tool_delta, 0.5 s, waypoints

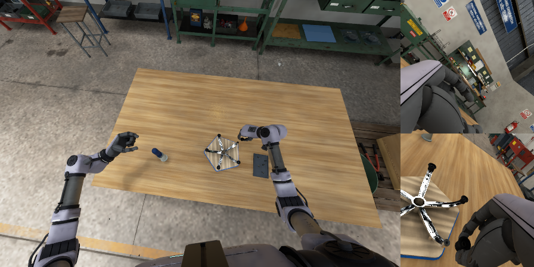R 263 786 271, 0 100 0, -89 0 45, 4, tips 15 33 124, 22 60 126, 5 44 65, -12 42 58, -28 39 53. L -291 576 182, 99 -10 -5, -4 10 -99, 21, tips 15 -21 125, 23 -71 126, 5 -44 74, -11 -40 66, -27 -38 59. Base. Camera 890, 0 93 36, 100 0 0

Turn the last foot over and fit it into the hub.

R510511524493493500496t501507499i499492497m500500500r500500500l500500500 L500500500500500500501t500500500i500500500m500500500r500500500l500499499
